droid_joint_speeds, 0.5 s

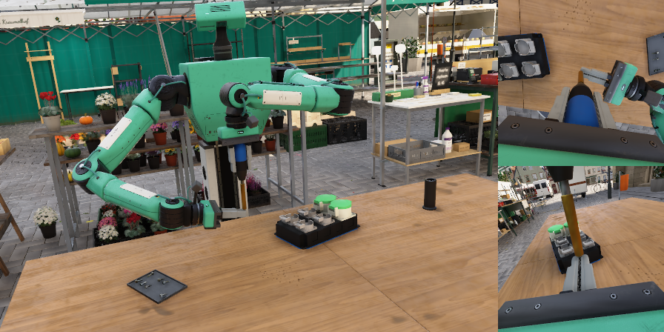R joints 31 48 -55 96 -40 45 -95, 536 -119 129, 9 98 -15, 100 -9 0, 2. L joints 84 3 -80 87 83 -99 83, 539 -110 275, 0 0 -100, 0 -100 0, 36. Torso joints 672. Base. Camera 1671 -445 600, -92 29 -27, 32 94 -7

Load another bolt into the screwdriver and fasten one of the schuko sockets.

[0.01, 0.00, -0.01, 0.00, -0.01, -0.01, 0.01, 0.84, 0.00, 0.00, 0.00, 0.00, 0.00, 0.00, 0.00, 1.00, 0.000, 0.000, 0.000, 0.000]
